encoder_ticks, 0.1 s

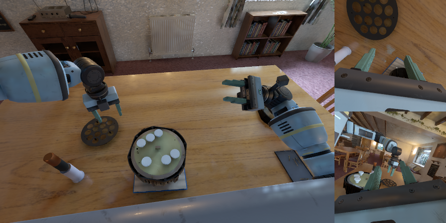R joints 42 40 -12 85 146 -81 -109, 474 -246 324, -1 97 26, 87 -12 48, 46. L joints 114 30 -112 83 98 -72 70, 546 180 173, 0 -1 -100, 32 -95 0, 72. Torso joints 471. Base. Camera 147 -10 628, 65 -8 -75, -12 -99 0
2523,2503,1912,3020,3709,1127,803,46,3346,2385,775,2997,3165,1230,2843,72,471,0,0,2048

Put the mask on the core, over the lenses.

2523,2502,1912,3020,3709,1127,803,46,3302,2402,763,2944,3146,1259,2901,72,471,0,0,2048
